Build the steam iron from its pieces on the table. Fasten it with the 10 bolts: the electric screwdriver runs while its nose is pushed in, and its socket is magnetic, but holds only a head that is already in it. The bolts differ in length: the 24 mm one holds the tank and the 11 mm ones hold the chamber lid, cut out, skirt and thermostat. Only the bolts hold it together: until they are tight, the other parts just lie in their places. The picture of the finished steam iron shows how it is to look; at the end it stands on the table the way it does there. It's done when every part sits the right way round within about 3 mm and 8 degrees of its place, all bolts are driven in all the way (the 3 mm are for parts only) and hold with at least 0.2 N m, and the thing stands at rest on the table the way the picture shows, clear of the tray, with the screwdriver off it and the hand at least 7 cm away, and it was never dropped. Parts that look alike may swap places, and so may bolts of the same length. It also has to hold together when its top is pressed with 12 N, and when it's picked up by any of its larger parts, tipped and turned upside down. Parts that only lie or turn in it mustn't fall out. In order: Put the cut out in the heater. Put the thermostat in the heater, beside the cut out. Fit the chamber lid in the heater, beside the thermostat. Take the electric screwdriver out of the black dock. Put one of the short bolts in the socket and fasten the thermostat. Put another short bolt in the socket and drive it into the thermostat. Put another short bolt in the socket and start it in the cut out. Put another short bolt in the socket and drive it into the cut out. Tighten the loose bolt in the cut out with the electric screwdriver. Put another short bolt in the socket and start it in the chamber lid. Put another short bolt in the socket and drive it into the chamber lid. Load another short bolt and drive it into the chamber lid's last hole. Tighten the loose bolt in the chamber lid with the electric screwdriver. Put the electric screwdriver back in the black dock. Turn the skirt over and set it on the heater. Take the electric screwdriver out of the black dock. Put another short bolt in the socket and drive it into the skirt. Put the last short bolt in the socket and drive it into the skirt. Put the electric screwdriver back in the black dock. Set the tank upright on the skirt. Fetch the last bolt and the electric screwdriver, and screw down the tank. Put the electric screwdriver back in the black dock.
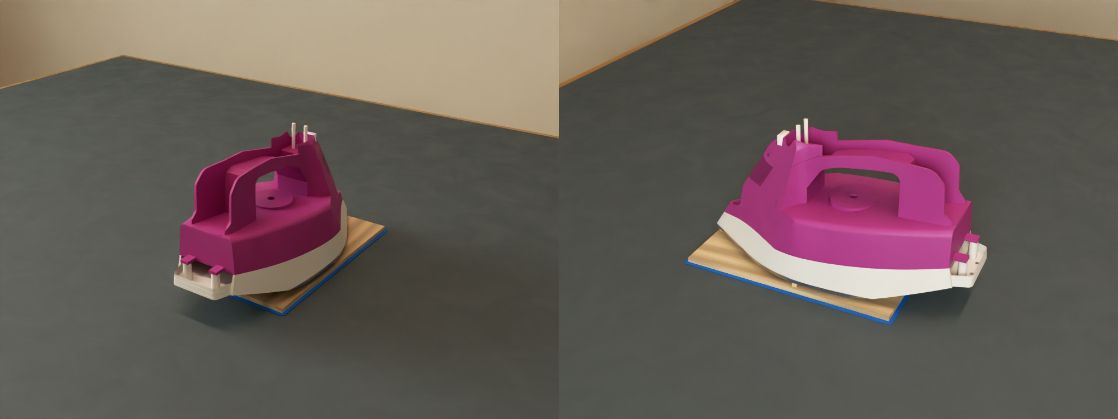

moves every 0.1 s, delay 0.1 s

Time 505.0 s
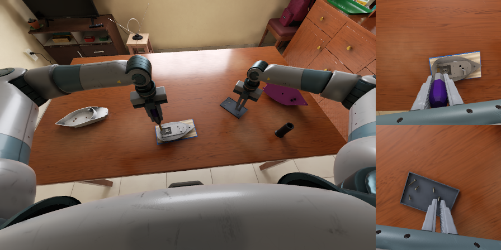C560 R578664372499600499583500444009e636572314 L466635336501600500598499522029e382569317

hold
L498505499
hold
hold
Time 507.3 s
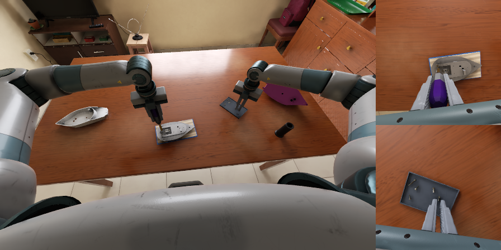C560 R578664372499600500583500444009e635572314 L466635336501600499598499522029e382569318

hold
hold
hold
hold
hold
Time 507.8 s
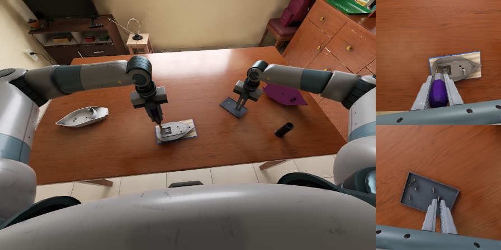C560 R578664372499600500583500444009e635572314 L466636336501600500598499522029e382569318

hold
hold
hold
hold
hold
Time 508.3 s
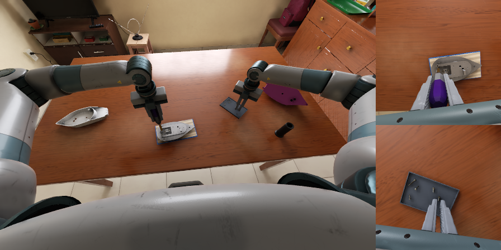C560 R578664372499600500583500444009e635572314 L466636336501600500598499522029e382569318

hold
hold
hold
hold
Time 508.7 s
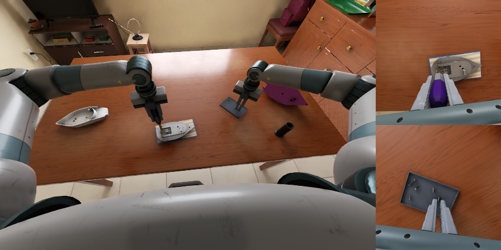C560 R578664372499600500583500444009e635572314 L466636336501600500598499522029e382569318

hold
hold
hold
L497506499
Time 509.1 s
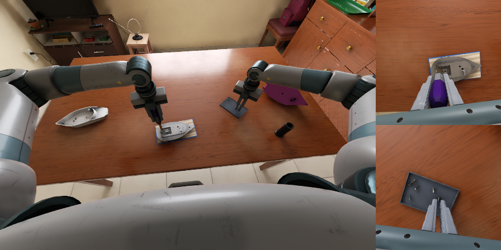C560 R578664372499600500583500444009e635572314 L466636336501600500598499522029e382569317

L497504499
L497502498
L498499498
L498497498
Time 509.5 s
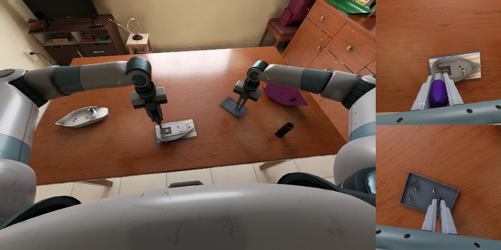C560 R578664372499600499583500444009e635572314 L466636336502600500598498522029e382569317

L498496498
L498496498
L498495498
L499494498
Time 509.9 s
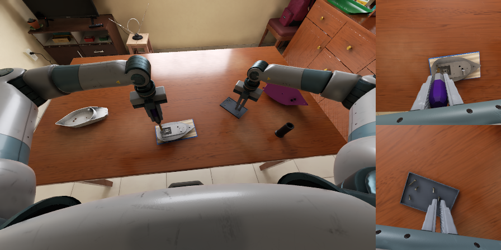C560 R578664372499600499583500444009e636572313 L466635336501600500597498522029e382568317

L500494499
hold
hold
hold
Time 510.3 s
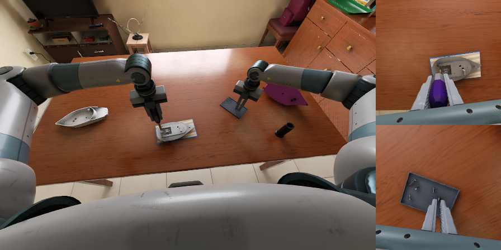C560 R578664371499600499583500444009e636572313 L465633336500600500598500522029e382567317

hold
hold
hold
hold
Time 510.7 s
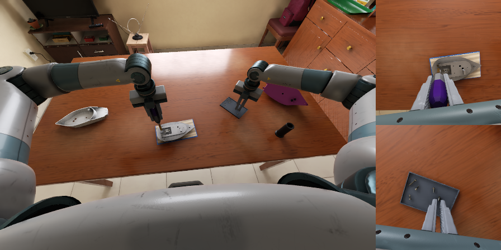C560 R578664371499600499583500444009e636572313 L465633336500600500598500522029e382567317

L499498499
L499497499
hold
hold
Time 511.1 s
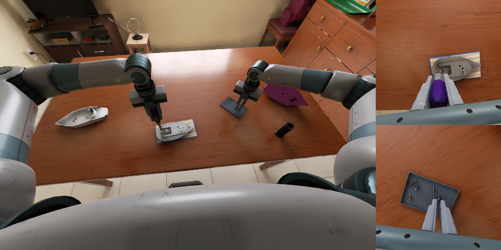C560 R578664371499600499583500444009e636572313 L465633336500600500598500522029e382567317

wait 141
L499497498
L499494498
L499491499
L499490501
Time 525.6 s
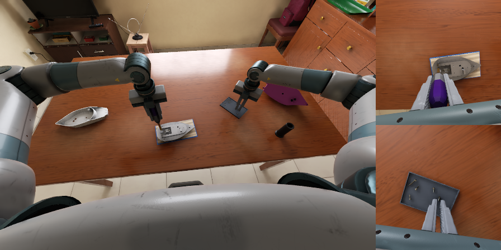C560 R578664371499600499583500444009e636572313 L465632336500600500598500522029e382567317

L499490503
L499491505
L498492507
hold
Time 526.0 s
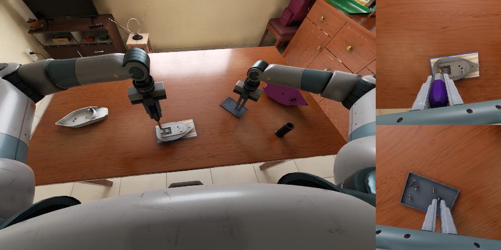C560 R578664371499600499583500444009e636572313 L465630337500600500598500522029e382565318

hold
hold
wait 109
L501501496
L502503492
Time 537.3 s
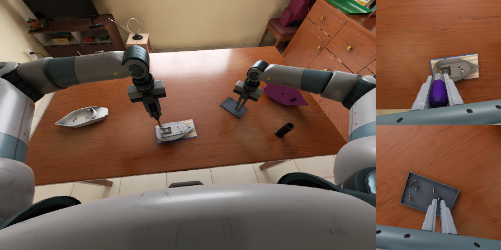C560 R578664371499600499583500444009e636572313 L465629338500600500598500522029e382565318

L503506491
L502506492e502502501
L501506496
L500506498
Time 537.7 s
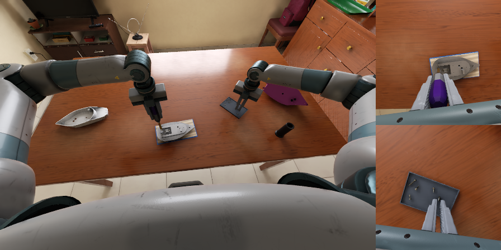C560 R578664371499600499583500444009e636571313 L466631336500600500598500522029e383566318

L500504499
L499502499
L499500499
hold
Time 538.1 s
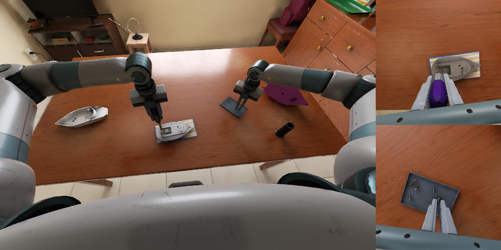C560 R578663371499600499583500444009e636571313 L466633336500600500598500522029e383566318

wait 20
L499500498
hold
L499501498
L500501499
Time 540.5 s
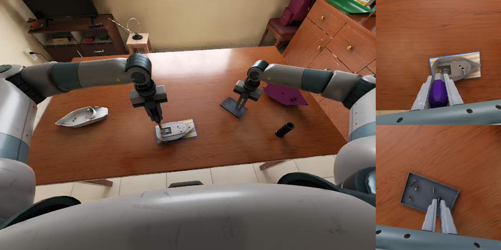C560 R578663371499600499583500444009e636571313 L466633336500600500598500522029e382566318

L500501499
hold
hold
L499499499
hold
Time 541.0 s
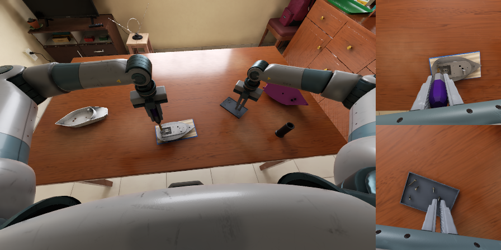C560 R578663371499600499583500444009e636571313 L466634336500600500598500522029e383567318

hold
hold
hold
hold
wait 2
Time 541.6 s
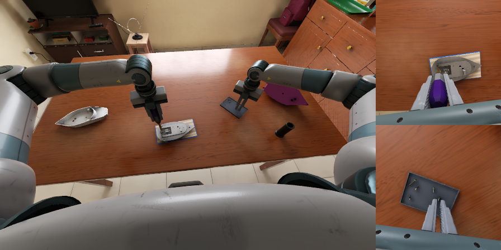C560 R578663371499600499583500444009e636571313 L466634336500600500598500522029e383567318

hold
hold
hold
hold
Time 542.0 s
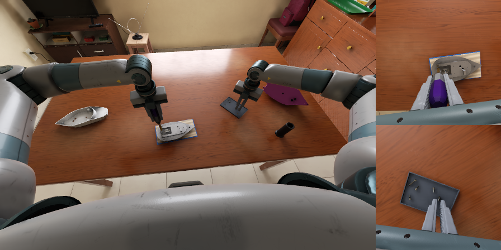C560 R578663371499600499583500444009e636571313 L466634336500600500598500522029e383567318

hold
hold
hold
hold
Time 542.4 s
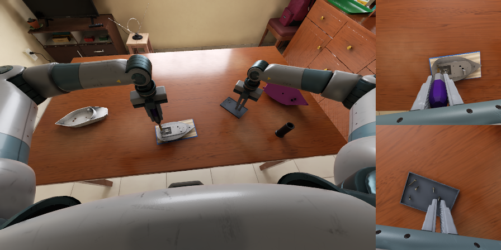C560 R578663371499600499583500444009e636571313 L466634336500600500598500522029e383567318

hold
hold
hold
hold
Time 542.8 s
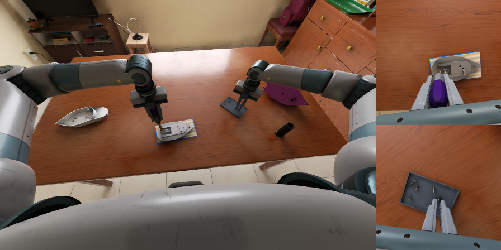C560 R578663371499600499583500444009e636571313 L466634336500600500598500522029e383567318

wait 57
L499499499
L499500499
hold
hold
L499501499
L498501499
hold
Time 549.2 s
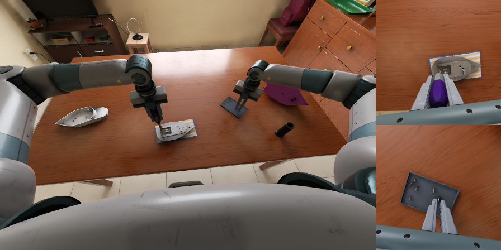C560 R578663372499600499583500444009e636571313 L466634336501600500598499522029e382567318

hold
hold
hold
hold
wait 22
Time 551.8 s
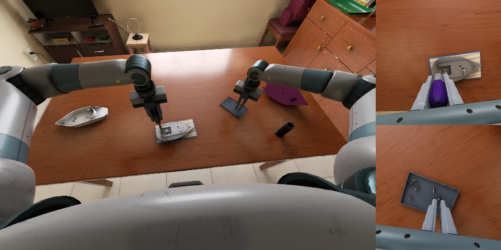C560 R578663372499600499583500444009e636571313 L465634336501600500598499522029e382567317

hold
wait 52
L499500498
hold
L499499498
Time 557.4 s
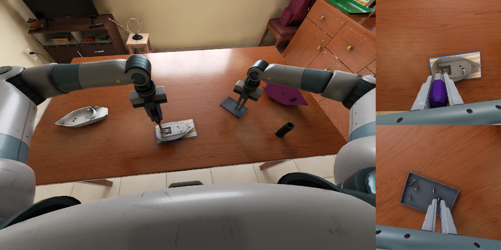C560 R578663372499600499583500444009e636571313 L465634336501600500598499522029e382567317

L499498499
hold
L498498499
hold
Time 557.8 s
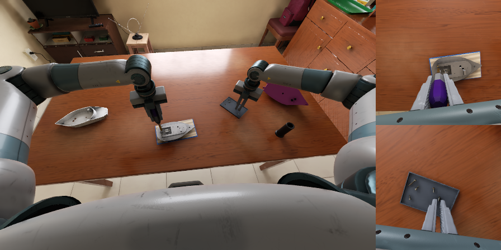C560 R578663371499600499583500444009e636571313 L465634336501600500598499522029e382567317

hold
hold
hold
hold
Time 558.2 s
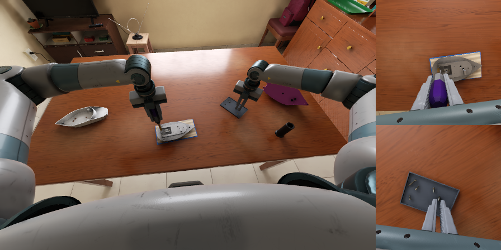C560 R578663371499600499583500444009e636571313 L465634336500600500598499522029e382567317

hold
hold
hold
hold
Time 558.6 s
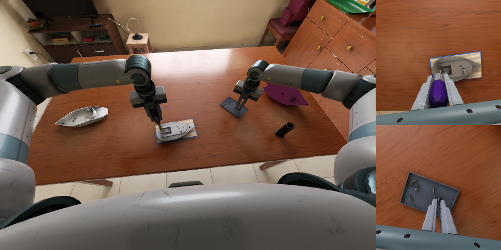C560 R578663371499600499583500444009e636571313 L465634336500600500598500522029e382567317

hold
hold
hold
hold
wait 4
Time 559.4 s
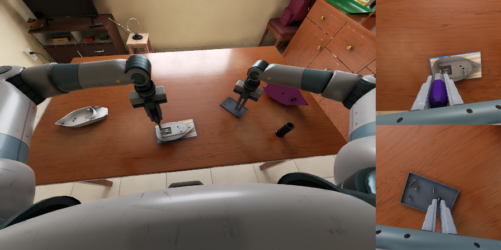C560 R578663371499600499583500444009e636571313 L465634336500600500598500522029e382567317

hold
hold
hold
hold
hold
